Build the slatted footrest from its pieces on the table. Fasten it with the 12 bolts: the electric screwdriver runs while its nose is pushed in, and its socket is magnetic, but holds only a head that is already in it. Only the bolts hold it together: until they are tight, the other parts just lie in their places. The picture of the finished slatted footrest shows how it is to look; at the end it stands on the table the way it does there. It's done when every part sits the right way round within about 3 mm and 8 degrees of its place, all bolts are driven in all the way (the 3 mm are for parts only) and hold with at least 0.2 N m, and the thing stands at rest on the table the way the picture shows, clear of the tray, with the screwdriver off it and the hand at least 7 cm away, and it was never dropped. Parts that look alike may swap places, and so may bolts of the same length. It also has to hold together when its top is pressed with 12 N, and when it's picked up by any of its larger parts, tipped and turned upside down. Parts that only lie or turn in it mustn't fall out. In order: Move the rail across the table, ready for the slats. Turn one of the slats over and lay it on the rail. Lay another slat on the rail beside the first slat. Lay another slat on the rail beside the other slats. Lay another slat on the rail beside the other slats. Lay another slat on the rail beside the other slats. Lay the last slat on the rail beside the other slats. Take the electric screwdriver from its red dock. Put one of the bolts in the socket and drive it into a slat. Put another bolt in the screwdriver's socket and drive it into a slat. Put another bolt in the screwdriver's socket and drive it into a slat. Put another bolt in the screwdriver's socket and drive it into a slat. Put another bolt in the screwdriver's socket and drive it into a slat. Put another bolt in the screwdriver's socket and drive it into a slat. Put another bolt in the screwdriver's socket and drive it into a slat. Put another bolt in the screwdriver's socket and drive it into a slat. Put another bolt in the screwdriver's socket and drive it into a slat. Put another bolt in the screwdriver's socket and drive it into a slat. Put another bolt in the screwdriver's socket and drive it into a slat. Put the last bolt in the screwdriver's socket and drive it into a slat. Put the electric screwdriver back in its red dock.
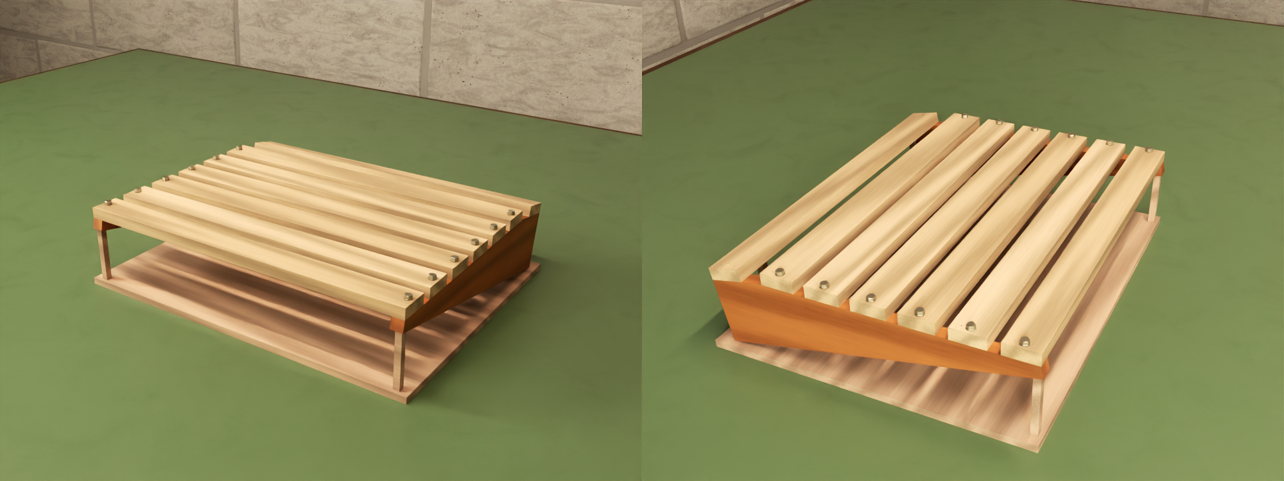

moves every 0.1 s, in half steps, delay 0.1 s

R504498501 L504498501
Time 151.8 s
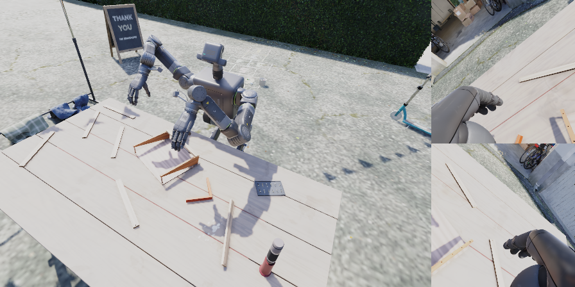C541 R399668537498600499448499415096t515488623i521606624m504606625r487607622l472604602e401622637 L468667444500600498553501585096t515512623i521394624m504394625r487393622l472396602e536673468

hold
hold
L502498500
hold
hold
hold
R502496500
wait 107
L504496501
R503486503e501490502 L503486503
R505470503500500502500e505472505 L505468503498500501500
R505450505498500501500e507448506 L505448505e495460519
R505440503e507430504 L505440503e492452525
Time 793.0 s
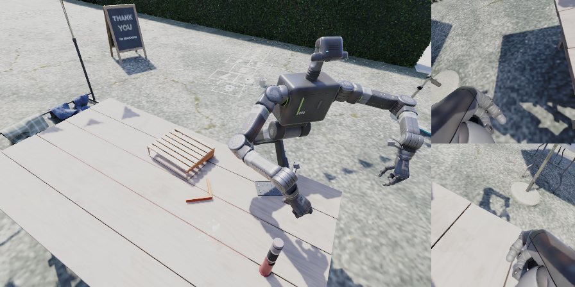C541 R595707388501597526585513449027t516518606i516576607m506543574r490540566l479539559e537676450 L721709433479596519505481598022t515479624i515427625m506457574r490460566l479461560e764649520

hold
hold
hold
hold
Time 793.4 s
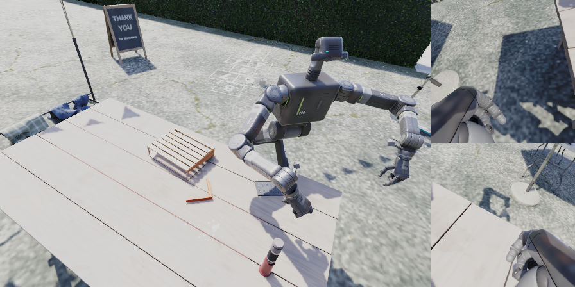C541 R595707388501597526585513449027t516518606i516576607m506543574r490540566l479539559e537676450 L721709433479596519505481598022t515479624i515427625m506457574r490460566l479461560e764649520

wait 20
B502500501
B510499504
B519499508
B523499510
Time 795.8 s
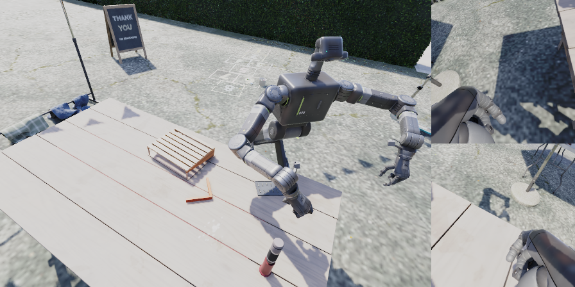C541 R595707387501597526585513449027t516518606i516576607m506543574r490540566l479539559e538676449 L721708432479596519504482598022t515479624i515427625m506457574r490460566l479461560e765649519

B515499507
hold
hold
hold
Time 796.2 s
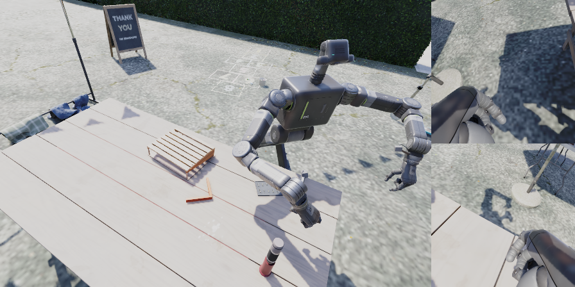C541 R600708378500596527586514451027t516518606i516576607m506543574r490540566l479539559e541676440 L725710426479596520503481598022t515479624i515427625m506457574r490460566l479461560e766649515

hold
hold
hold
hold
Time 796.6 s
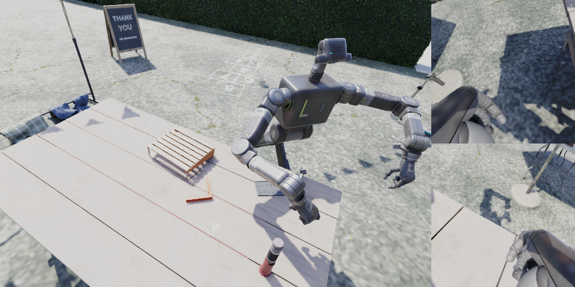C541 R599707380500597526586513451027t516518606i516576607m506543574r490540566l479539559e541676441 L725708428479596519502481598022t515479624i515427625m506457574r490460566l479461560e766649516

hold
hold
hold
hold
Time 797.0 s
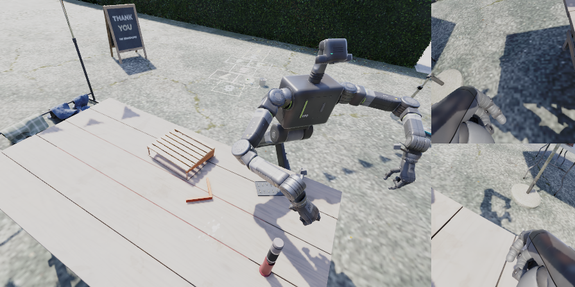C541 R600707380500597526586513451027t516518606i516576607m506543574r490540566l479539559e541676441 L725709428479596519503481598022t515479624i515427625m506457574r490460566l479461560e766649516

hold
hold
hold
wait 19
Re514516501
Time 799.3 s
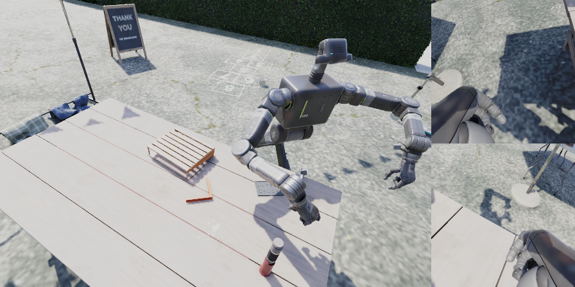C541 R600707379500597526586513451027t516518606i516576607m506543574r490540566l479539559e541676441 L725709427479596519503481598022t515479624i515427625m506457574r490460566l479461560e766649516

Re524528502
Re532534502
Re532532502
hold
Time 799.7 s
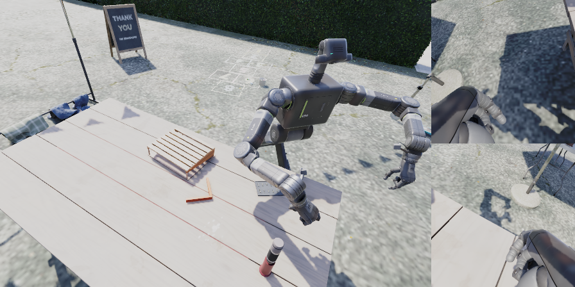C541 R600707379500597526586513451027t516518606i516576607m506543574r490540566l479539559e546682441 L725709427479596519503481598022t515479624i515427625m506457574r490460566l479461560e766649516

Re515512500
hold
hold
hold
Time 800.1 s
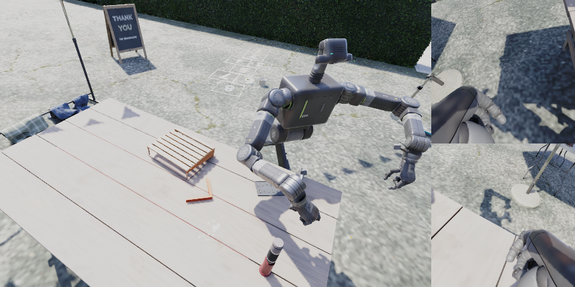C541 R600707379500597526586513451027t516518606i516576607m506543574r490540566l479539559e548684441 L725709427479596519503481598022t515479624i515427625m506457574r490460566l479461560e766649516

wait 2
Rt500499501i500501502m500500501
Rt501495508i500507510m499501512r500499505l500499501
Rt503486516i501518517m498512533r499502526l501497515
Rt498477515i502523514m498540547r498529551l499510539
Rt499477509i504518507m498559538r498557550l493542547
